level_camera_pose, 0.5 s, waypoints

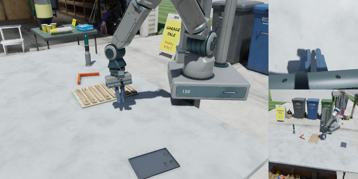R -62 489 880, 9 99 -10, -93 5 -35, 11. Base. Camera 556, 0 44 90, 100 0 0
R484622470509599490407505465011 B500500500

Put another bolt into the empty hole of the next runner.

R511622426526582449407508465010
